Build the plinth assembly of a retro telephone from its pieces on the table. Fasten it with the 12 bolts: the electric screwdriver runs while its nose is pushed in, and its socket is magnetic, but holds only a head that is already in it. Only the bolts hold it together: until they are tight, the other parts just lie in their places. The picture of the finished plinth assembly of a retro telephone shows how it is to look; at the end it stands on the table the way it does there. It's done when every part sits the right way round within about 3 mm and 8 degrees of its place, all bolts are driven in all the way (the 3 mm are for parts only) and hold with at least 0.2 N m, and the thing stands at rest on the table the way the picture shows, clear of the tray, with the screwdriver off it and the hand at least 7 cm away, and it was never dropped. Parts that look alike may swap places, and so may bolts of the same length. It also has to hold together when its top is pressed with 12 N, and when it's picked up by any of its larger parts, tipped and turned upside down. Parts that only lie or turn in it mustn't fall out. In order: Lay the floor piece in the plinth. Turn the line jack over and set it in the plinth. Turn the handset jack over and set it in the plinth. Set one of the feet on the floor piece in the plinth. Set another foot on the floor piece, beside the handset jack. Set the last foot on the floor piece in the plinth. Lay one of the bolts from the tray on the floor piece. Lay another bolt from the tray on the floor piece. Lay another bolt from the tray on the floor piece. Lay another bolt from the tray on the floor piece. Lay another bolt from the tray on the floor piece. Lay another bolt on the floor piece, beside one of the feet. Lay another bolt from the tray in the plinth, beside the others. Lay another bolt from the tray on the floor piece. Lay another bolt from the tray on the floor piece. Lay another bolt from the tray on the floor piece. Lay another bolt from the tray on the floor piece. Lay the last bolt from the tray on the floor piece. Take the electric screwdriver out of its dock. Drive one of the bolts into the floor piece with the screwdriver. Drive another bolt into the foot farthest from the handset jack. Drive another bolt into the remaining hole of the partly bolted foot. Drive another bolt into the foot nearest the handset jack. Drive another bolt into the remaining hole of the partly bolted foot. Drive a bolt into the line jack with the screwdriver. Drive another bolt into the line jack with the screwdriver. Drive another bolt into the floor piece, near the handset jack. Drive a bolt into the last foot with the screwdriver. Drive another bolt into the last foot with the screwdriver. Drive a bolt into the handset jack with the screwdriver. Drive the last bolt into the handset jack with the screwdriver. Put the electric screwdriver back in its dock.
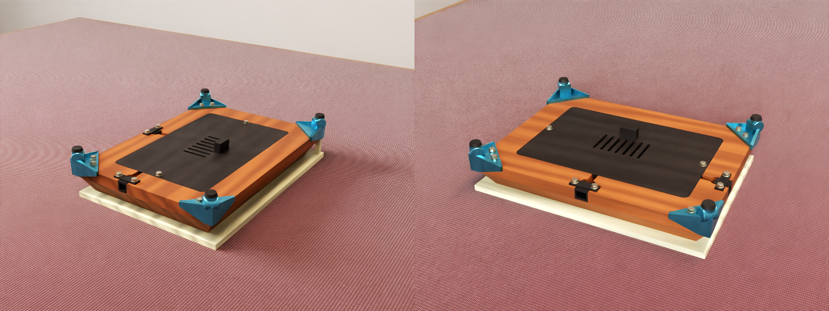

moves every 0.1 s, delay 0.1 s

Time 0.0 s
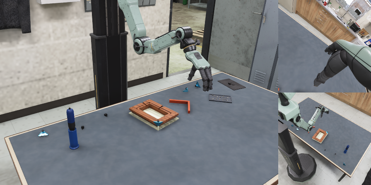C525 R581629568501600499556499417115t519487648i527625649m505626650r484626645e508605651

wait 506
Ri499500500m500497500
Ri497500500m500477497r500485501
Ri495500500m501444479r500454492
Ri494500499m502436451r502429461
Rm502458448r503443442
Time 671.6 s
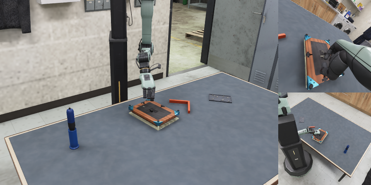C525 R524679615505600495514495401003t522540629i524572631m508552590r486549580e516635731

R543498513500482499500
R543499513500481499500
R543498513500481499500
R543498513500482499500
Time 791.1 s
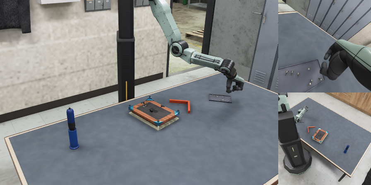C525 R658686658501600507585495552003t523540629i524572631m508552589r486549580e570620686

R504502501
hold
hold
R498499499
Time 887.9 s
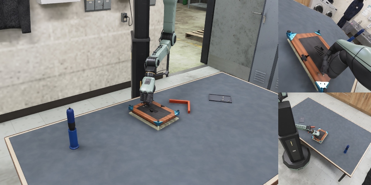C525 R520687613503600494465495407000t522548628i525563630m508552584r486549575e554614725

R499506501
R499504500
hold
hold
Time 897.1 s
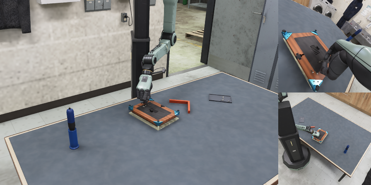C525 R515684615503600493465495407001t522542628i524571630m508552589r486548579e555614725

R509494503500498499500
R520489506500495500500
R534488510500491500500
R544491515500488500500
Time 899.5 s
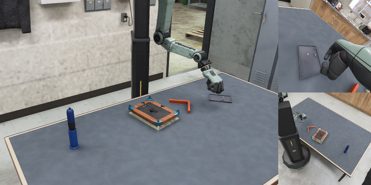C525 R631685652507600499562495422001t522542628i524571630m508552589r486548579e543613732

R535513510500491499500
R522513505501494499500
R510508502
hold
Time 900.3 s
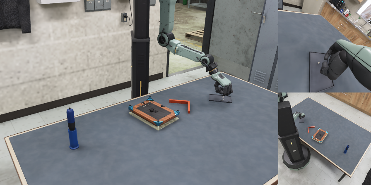C525 R644691656508600500571495430001t522542628i524571630m508552589r486548579e550614724

hold
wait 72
R500499500500502500500t500499500i500501500
R500496500500506500500
R500494501500510500500
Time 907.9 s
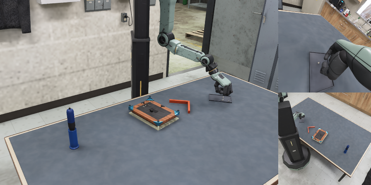C525 R644691655508600500570495429001t522542628i524571630m508552589r486548579e550614724

R500494502500514500500
R500495502500517500500
R500497503500518500500
R501498502500518500500
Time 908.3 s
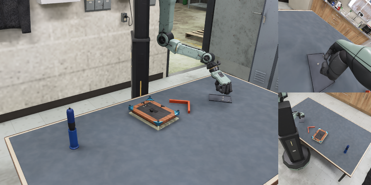C525 R644688656508600499554495416002t522541628i524572630m508552589r486548579e549613724

R501498502500518501500
R500498502500518501500
R500499503500518500500
R501499502500518500500
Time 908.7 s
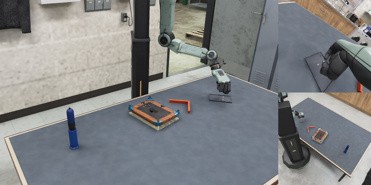C525 R645687657507600497529495404002t522541628i524572630m508552589r486548579e551614722

R501499502500518500500
R500500502500518501500
R500500503500517501500
R501500503501517500500
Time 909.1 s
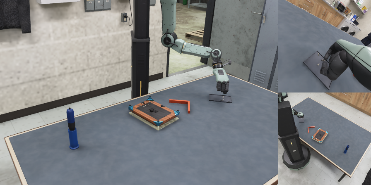C525 R645687657506600495502495400002t522541628i524572630m508552589r486548579e556614720

R501500502501518500500
R500501502500518501500
R500501502500518501500
R501501502500518500500
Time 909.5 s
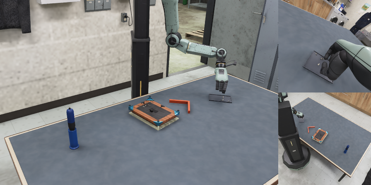C525 R644687658505600493475495403002t522541628i524572630m508552589r486548579e564613718

R500501502501518500500
R500501502501518501500
R500501502500518501500
R500502502500517501500
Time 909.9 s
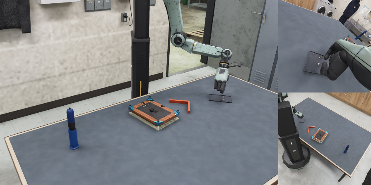C525 R644688659503600493449495414002t522541628i524572630m508552589r486548579e573611715

R501504502501517500500
R501505501501516500500
R500506501500513501500
R500506501500508501500
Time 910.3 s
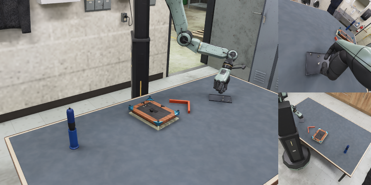C525 R644689659501600492428495430002t522541628i524572630m508552589r486548579e583609713

R500503500501503500500
hold
R500500500500500500500
hold
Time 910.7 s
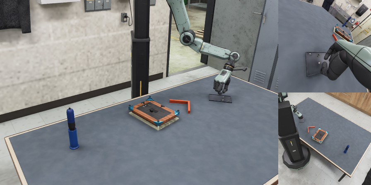C525 R644691659500600493423495436002t522541628i524572630m508552589r486548579e586608711

hold
hold
hold
hold
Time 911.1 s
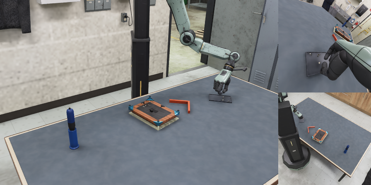C525 R644691659500600492423495436002t522541628i524572630m508552589r486548579e586607711

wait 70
R500502499500503500500
R501504498500506500500
R503506497500510500500
R504508495500514500500
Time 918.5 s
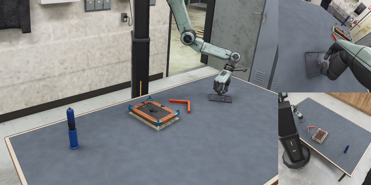C525 R644692659500600492421495439002t522541628i524572630m508552589r486548579e588607710

R504509495500515500500
R503509495500514500500
R502508497501510500500
R501507499501505500500
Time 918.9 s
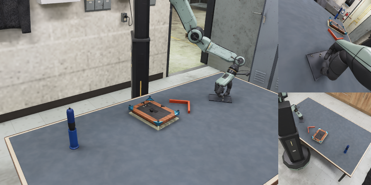C525 R646696657498600492409495458002t522541628i524572630m508552589r486548579e600601705

R500506500500502500500
R500505500
hold
hold
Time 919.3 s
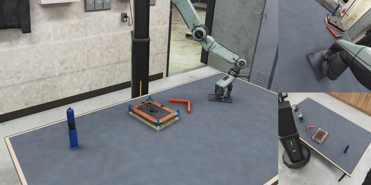C525 R646699656498600493408495462002t522541628i524572630m508552589r486548579e605597702

hold
Rt501500501
Ri500500501
hold
Rt500503501i500497501
Rt500504500i500495500
Rt500504500i501495500
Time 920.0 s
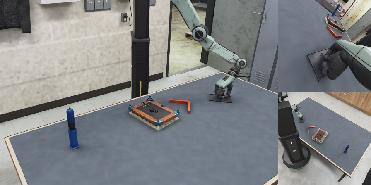C525 R646699656498600493408495462000t522543629i524570631m508552589r486548579e605597702

Rt500503500i501495500
Rt500503500i501496500
Rt500499500i500499500
Rt500501499i500499499m500500499r500500499
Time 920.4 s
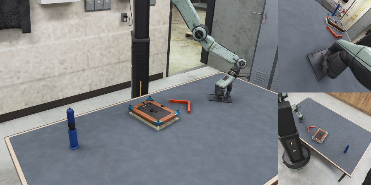C525 R646699656498600493408495462000t522546628i525564630m508552589r486548579e605597702

Ri500498499m500500497r500501497
Rm500500496r500500496
Ri500499500m500500496
Rm500500497r500501497
Rm500500497
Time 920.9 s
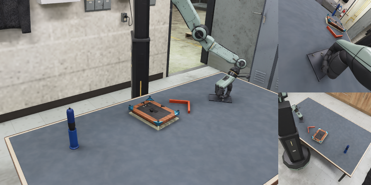C525 R646699656498600493408495462000t522547627i525563630m508552585r486549575e605597702

R500499500
R500496500r500500499
R500494500t500501500
R499494500
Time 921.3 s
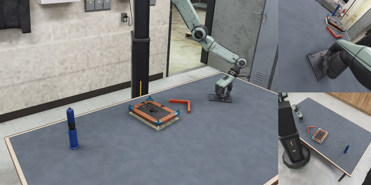C525 R646698656498600493408495462000t522547628i525563630m508552582r486550573e604598703

R500496500
Ri500499500
hold
hold
Rt500502500
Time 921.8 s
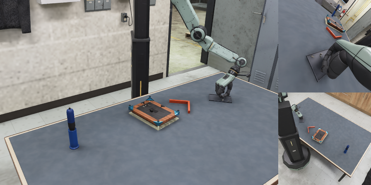C525 R646697656498600493408495462000t522547628i525563630m508552582r486550573e603599703

hold
R499495503
R497489506i500498499
R496487507
R497489507
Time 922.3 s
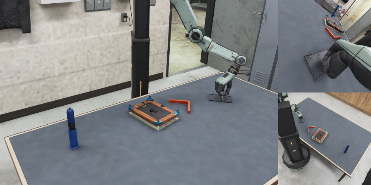C525 R645693658498600493408495462000t522547628i525563630m508552582r486550573e600601705

R499494505
R500498502
hold
hold
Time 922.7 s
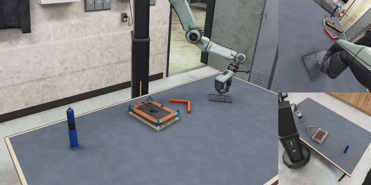C525 R645691660498600493408495462000t522547628i525563630m508552582r486550573e597603707

hold
hold
hold
hold
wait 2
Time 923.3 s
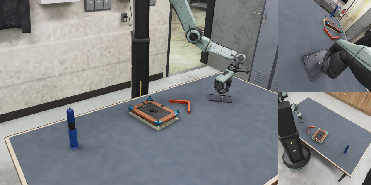C525 R645691660498600493408495462000t522547628i525563630m508552582r486550573e597603706

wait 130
R500498500
R500493499
R500487499
R500483499t500499500i500502500m500500502r500499502
R500484500t500496500i499506500m500501504r500499505
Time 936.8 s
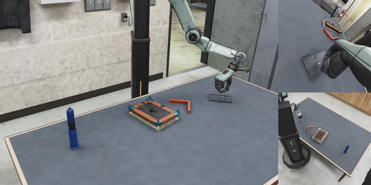C525 R645688659498600493408495462000t522547628i525563630m508552582r486550573e595603707

R500491500t500494500i499508500m499501505r500499506
Rm500500503
Rm500500503r500500502
hold
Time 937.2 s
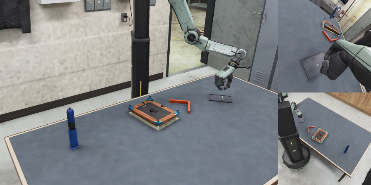C525 R645684659498600493408495462001t522542628i524571630m508553587r486548579e594604707

hold
B500500497
R498500497500501500500 B500500489
R495500491500503500500 B500500478
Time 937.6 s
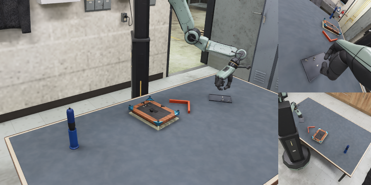C525 R644684659498600493407495463002t522541628i524572630m508553589r486548579e594604707

R492500485500504500500 B500500467
R489500483500504500500 B500500458
R489500484500504500500 B500500450
R489500487500504500500 B500500444
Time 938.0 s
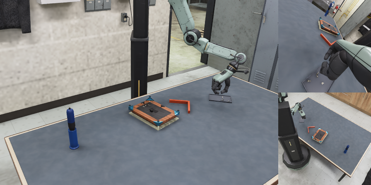C525 R632684641496600493402495479002t522541628i524572630m508553589r486548579e592604699

R491499490500503500500 B500500440
R493500493500502500500 B500500438
R496500495500502500500 B500500439
B500500441
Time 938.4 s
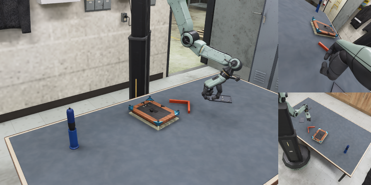C525 R612684621495600495400495501002t522541628i524572630m508553589r486548579e586604687

R501499501 B500500445
R504500504499498500500 B500500451
R508500506499497500500 B500500459
R512500507500497500500 B500500469
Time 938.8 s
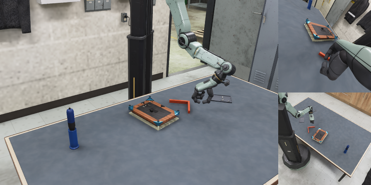C525 R596684610495600495401495516002t522541628i524572630m508553589r486548579e579604678

R515500509500497500500 B500500479
R516500510500496500500 B500500490
R516500510500495500500 B506500498
R514500509500496500500 B517500501
